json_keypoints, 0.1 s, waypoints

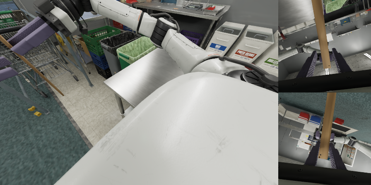R 572 -31 383, 6 94 -34, -98 0 -18, 30. L 580 29 340, 0 -100 0, 98 0 18, 50. Base. Head -49 51. Camera 120 -57 509, 42 -48 -77, -75 -66 0
{"right": {"points": [564.3, -143.6, 424.3, 596.2, -31.0, 387.8, 547.0, -31.0, 379.0]}, "left": {"points": [580.7, 148.5, 340.3, 614.9, 28.5, 346.6, 545.9, 28.6, 334.2]}, "base": [0.0, 0.0, 0.000], "head": [-0.854, 0.887]}

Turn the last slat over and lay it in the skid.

{"right": {"points": [564.1, -140.8, 423.7, 591.4, -28.1, 386.7, 552.1, -28.0, 379.7]}, "left": {"points": [580.6, 140.8, 339.4, 615.1, 20.8, 345.5, 546.1, 20.8, 333.2]}, "base": [-0.6, 0.0, 0.000]}
